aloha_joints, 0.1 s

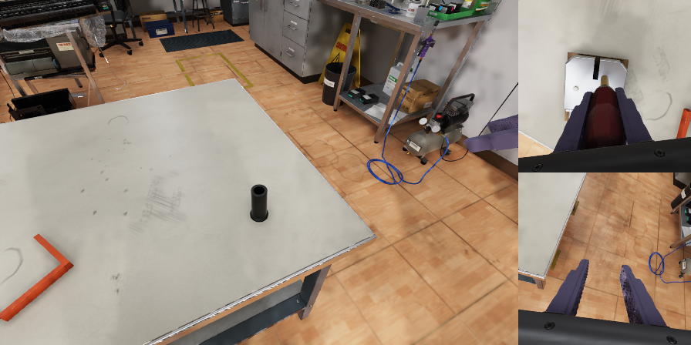R joints 34 71 -7 117 76 -82 -8, 513 -367 1049, 64 17 -74, 52 -81 26, 46. L joints -2 111 -30 64 -56 73 36, 294 718 921, -1 0 -100, 95 -30 -1, 32. Torso joints 332. Base. Camera 151 3 1304, 71 3 -70, 4 -100 0
[-0.042, 1.937, -0.516, 1.124, -0.977, 1.276, 0.635, 0.25, 0.594, 1.247, -0.125, 2.044, 1.325, -1.424, -0.135, 0.36, 0.332, 0.000, 0.000, 0.000]

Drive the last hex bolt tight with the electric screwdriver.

[-0.042, 1.930, -0.519, 1.123, -0.978, 1.271, 0.632, 0.00, 0.601, 1.245, -0.129, 2.044, 1.324, -1.427, -0.133, 0.36, 0.332, 0.000, 0.000, 0.000]
